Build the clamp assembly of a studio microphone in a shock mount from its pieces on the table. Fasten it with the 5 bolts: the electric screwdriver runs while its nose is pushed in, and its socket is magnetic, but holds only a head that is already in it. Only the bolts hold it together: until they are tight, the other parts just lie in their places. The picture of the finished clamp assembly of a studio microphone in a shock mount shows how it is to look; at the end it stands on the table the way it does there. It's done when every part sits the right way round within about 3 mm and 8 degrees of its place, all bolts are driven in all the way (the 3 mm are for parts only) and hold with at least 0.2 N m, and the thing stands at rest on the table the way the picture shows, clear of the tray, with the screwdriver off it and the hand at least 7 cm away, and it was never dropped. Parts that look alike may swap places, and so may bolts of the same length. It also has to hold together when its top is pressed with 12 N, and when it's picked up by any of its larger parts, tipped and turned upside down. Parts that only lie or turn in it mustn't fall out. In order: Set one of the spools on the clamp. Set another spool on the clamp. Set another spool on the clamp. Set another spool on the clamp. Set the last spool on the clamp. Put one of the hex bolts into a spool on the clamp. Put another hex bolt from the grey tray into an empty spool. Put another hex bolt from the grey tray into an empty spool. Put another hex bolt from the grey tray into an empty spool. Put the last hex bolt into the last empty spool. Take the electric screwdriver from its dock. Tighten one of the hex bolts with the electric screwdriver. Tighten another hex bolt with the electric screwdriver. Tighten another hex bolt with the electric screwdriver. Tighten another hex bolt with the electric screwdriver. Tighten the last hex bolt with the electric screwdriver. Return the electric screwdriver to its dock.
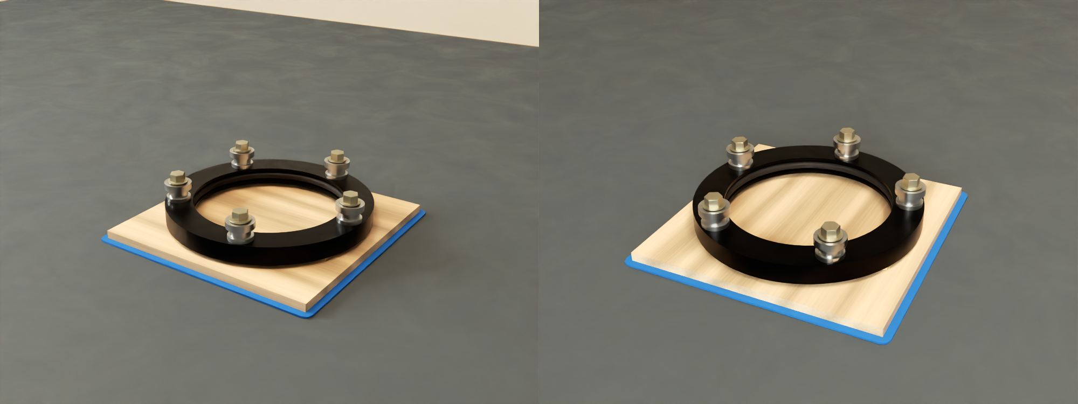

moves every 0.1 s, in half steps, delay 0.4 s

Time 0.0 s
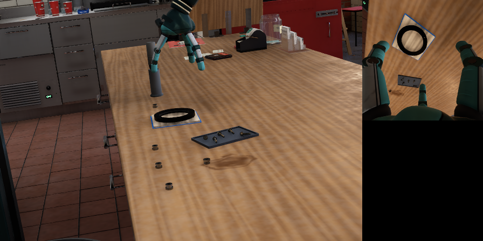C515 R493565658500600500599500516148t500416653i573542653m427542653e448483665

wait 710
R500500500500502498500t500503500i498499500m502499500
R505506505497510495500t500508500i493496500m507496500
R509516510491522488500t500512500i490494500m510494500
R518528516486540477500t500510500i491495500m509495500
R520538522486556468500t500507500i491495500m509495500
R517538529487566464500t500505500i491495500m509495500
R510536531491572465500t500505500i491495500m509495500
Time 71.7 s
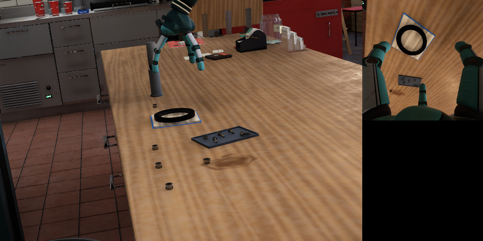C515 R493565658502600499599498513144t500420653i570540653m430540653e448484666

R496528534497576470500t500506500i491495500m509495500
R482522537504576472500t500507500i491495500m509495500
R468518545509578477500t500508500i490494500m510494500
R456514548515578484500t500508500i490494500m510494500
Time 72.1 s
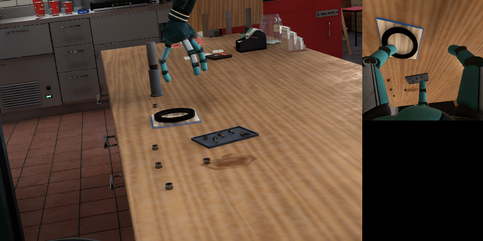C515 R498572662520597484594476475118t500431653i557533653m443533653e439494669

R447508554522576490500t500508499i490494496m510494496
R441504560528574495500t500508500i490494491m510494491
R434498568531572501500t500508500i490494487m510494487
R431492572534570504500t500511496i490494488m510494488
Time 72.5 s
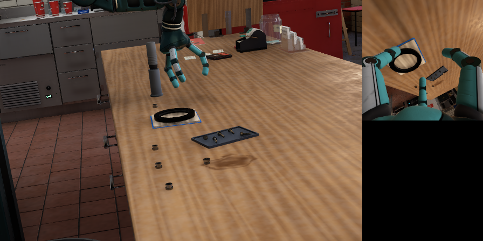C515 R494577670526592471558461429095t500440653i546527653m454527653e425506672

R435490570535562508500t500512491i490494492m510494492
R442490564531552511500t500511488i491495496m509495496
R458490547523538511500t500512488
R476494529514522507500t500510493i496497500m504497500
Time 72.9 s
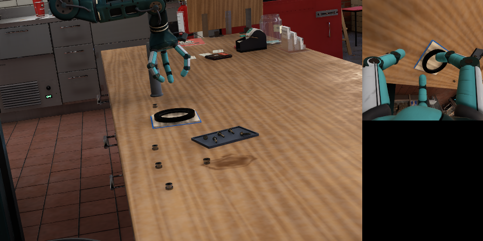C515 R481578684514597478507477403066t500450653i532519644m468519644e409514674

R491498513507510502500t500508496
R497500503t500506499
Rt500505500
Rt500504500
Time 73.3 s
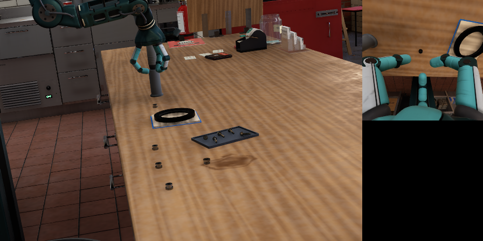C515 R469576697503600496471497404042t500464642i522513636m478513636e397517673

hold
hold
hold
hold
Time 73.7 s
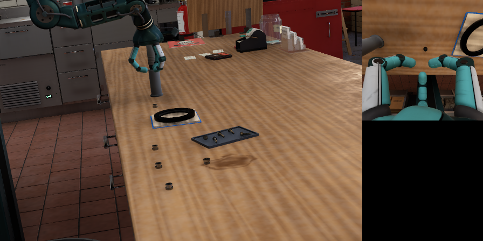C515 R467576700500600500465500406029t500476636i519511637m481511637e395518673

hold
R501500498 B499500495
R502500491500502500500 B498500487
R505500480500506500500 B496500477
R505500472500508500500 B494500468
R504498468500508500500 B492500459
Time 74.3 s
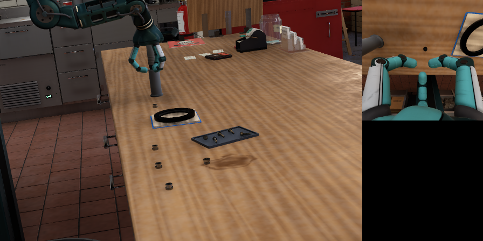C515 R467576699501600500465500406028t500478636i519511637m481511637e395518673

R503498468500508500500 B491500451
R503500470500508500500 B490501444
R502500473500506500500 B489501438
R500500475500506500500 B488501433
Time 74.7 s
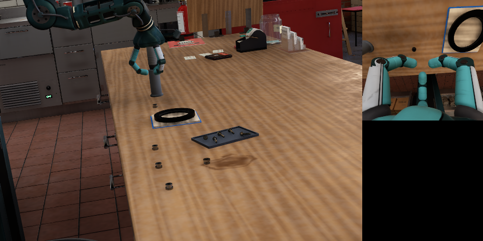C515 R468576686500600500454500411028t500478636i519511637m481511637e394518670

R497500480500506500500 B487501428
R496500483500504500500 B486501425
R497500486500504500500 B485501422
R497498488 B485501421
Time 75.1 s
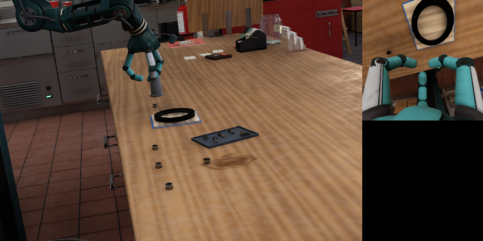C515 R465576659500600500434500424028t500478636i519511637m481511637e389518663

R498498492 B486501420
R499500496 B486501421
B486501422
R503500503 B486501425
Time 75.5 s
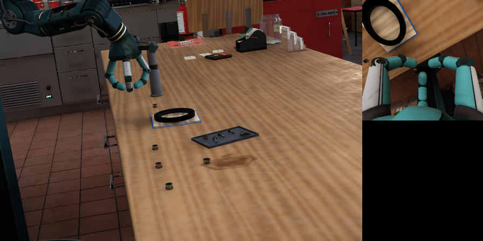C515 R454576635500600500419501442028t500478636i519511637m481511637e381518655

R504500509 B487501430
R507500513500498500500 B488501436
R510500514500496500500 B489501441
R514500515500494500500 B491501448
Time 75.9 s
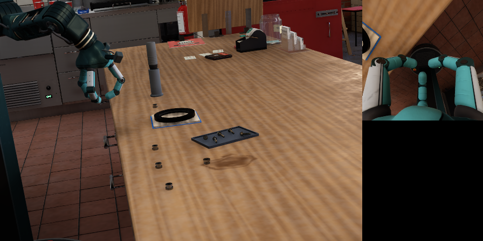C515 R436576611500600500407500464028t500478636i519511637m481511637e371518649

R516500517500494500500 B492501456
R519500518500494500500 B493501464
R519500520500494500500 B495501472
R522500521500492500500 B497501481
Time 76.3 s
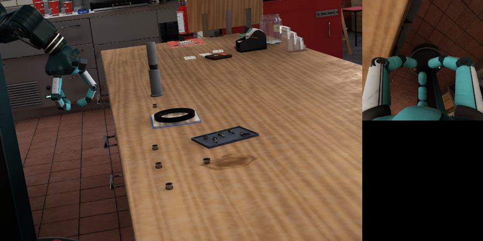C515 R418576597501600500401501483028t500478636i519511637m481511637e362518647

R524500521500492500500 B498500491
R524500521500492500500
R519500518500492500500
R511500512
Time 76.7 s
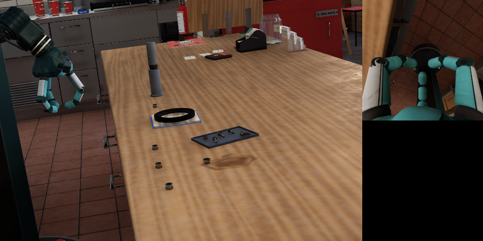C515 R412576595501600500401501489028t500478636i519511637m481511637e357518647

R506500507
hold
R500500500
hold
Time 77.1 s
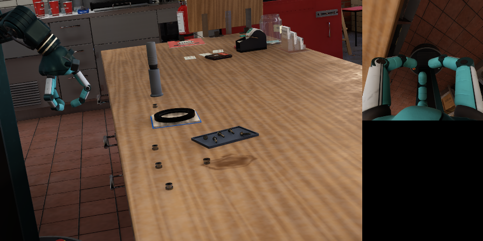C515 R416576599500600500401500484028t500478636i519511637m481511637e357518648

hold
hold
hold
hold
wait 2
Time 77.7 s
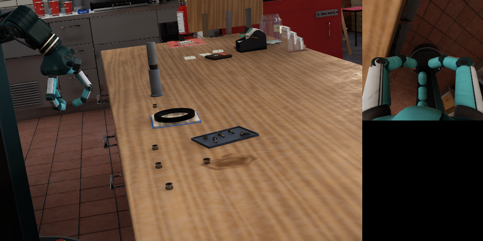C515 R416576600500600500401500484028t500478636i519511637m481511637e357518648

hold
B505500498
R497500497 B516500493
R493502489500502500500 B529500486
R493504481500506500500 B541499480
R493504479502506501500 B551499475
R492504483502504501500 B557498474
R493502489 B560498473
